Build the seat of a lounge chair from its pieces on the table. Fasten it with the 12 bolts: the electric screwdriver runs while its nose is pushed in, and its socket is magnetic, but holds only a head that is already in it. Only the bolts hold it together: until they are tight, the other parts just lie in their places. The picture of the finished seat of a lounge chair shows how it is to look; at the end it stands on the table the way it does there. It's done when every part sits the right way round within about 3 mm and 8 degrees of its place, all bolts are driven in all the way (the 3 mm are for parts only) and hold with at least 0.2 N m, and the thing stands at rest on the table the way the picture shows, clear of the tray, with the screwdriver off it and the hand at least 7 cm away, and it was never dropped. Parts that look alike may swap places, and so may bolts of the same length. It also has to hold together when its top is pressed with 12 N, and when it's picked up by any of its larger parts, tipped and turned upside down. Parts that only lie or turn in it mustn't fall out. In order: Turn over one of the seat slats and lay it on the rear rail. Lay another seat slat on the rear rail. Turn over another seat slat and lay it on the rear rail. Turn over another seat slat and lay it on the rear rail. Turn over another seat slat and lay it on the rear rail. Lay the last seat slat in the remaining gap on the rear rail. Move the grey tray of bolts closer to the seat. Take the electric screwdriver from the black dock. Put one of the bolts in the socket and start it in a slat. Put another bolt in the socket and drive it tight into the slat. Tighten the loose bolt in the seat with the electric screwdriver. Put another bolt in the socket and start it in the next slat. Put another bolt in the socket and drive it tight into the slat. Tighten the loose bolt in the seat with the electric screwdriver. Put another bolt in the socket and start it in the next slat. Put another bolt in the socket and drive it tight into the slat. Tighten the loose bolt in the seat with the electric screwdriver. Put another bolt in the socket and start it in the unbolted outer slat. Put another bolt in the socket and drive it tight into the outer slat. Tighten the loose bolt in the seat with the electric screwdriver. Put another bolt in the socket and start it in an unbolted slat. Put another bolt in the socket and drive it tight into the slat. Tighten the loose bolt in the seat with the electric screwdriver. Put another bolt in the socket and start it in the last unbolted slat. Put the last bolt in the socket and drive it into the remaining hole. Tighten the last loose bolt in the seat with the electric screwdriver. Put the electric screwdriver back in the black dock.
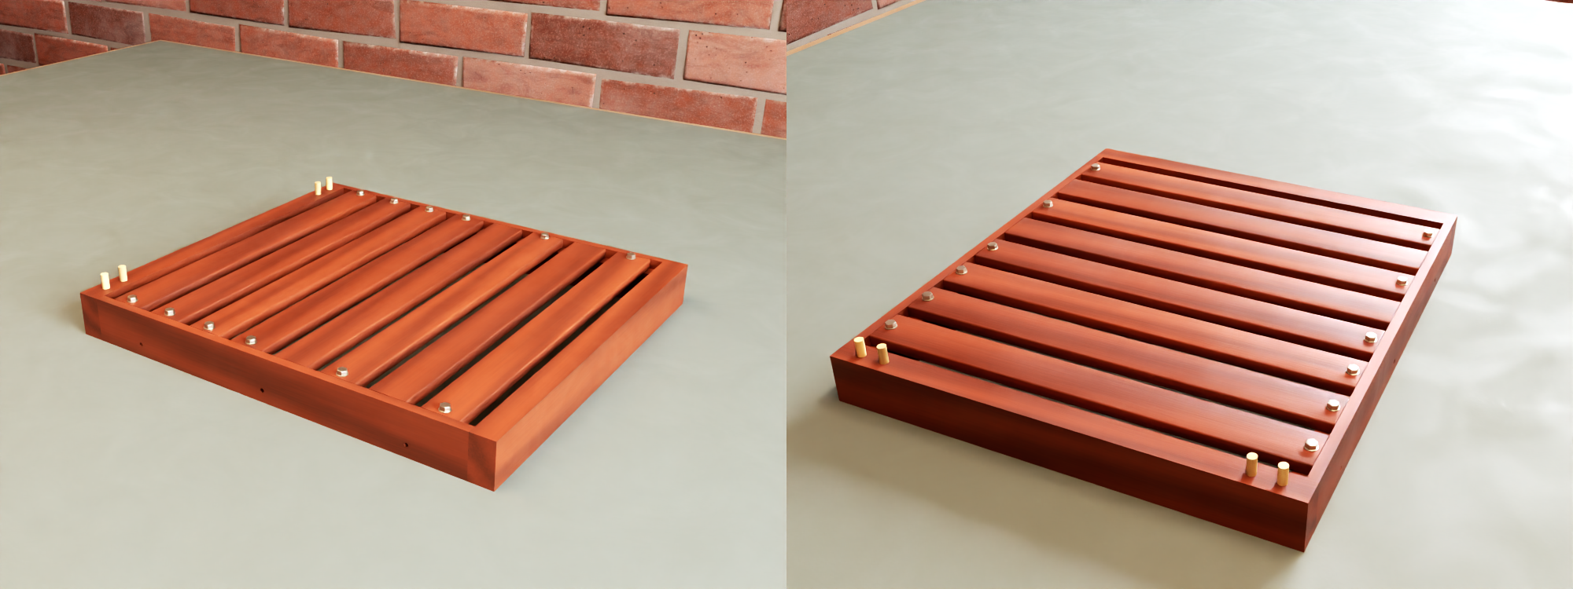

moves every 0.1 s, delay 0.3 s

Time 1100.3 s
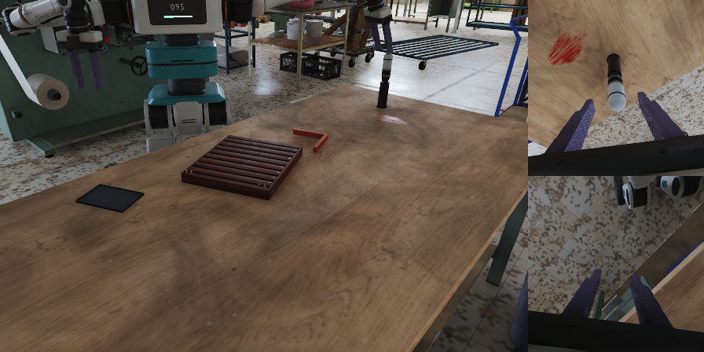C528 R360591572500600501598500482051e297544607 L627578672534594510470501595075e545525710

L498493498
hold
hold
hold
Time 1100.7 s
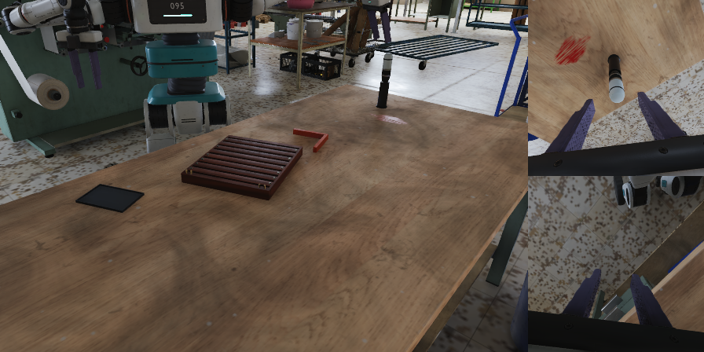C528 R360591572500600501598500482051e297543607 L624570671533594510470501595075e545523711

hold
hold
hold
hold
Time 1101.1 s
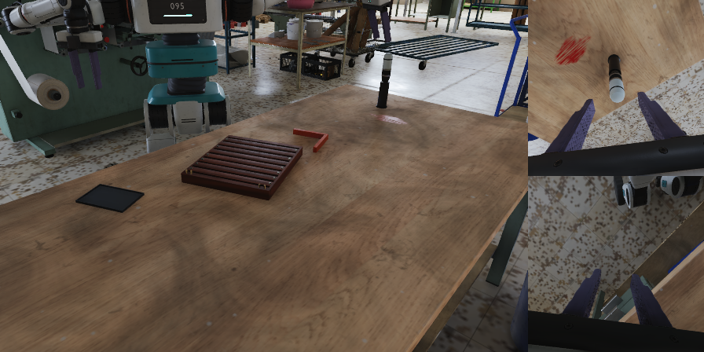C528 R360591572500600501598500483051e297543607 L624569671533594510470501595075e545523710

hold
hold
hold
hold
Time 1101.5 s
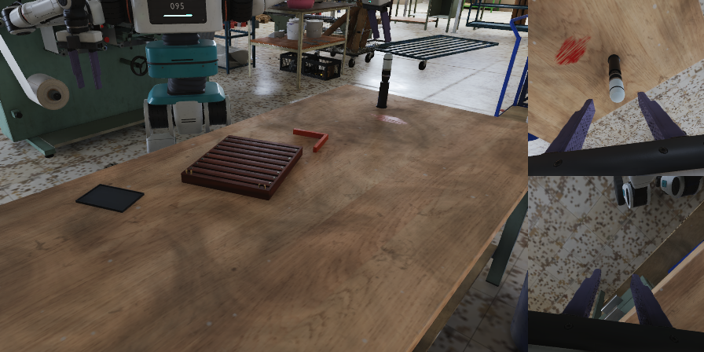C528 R360591572500600501598500482051e297543607 L624569671533594510470501595075e545523710

done
